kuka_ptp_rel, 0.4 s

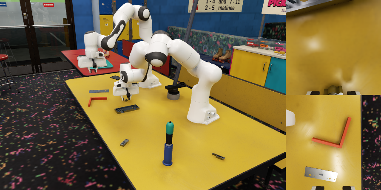R joints 35 4 -23 128 3 48 -72, 580 -239 240, 0 1 -100, 99 -12 0, 24. L joints 2 54 53 117 -65 45 -187, 374 -106 26, 0 0 -100, 97 -24 0, 35. Camera 1016 1326 711, -45 -81 -39, -88 48 1

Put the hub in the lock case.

L: PTP_REL {A1 0.42, A2 0.53, A3 -0.63, A4 -0.38, A5 -0.33, A6 -0.26, A7 0.54}
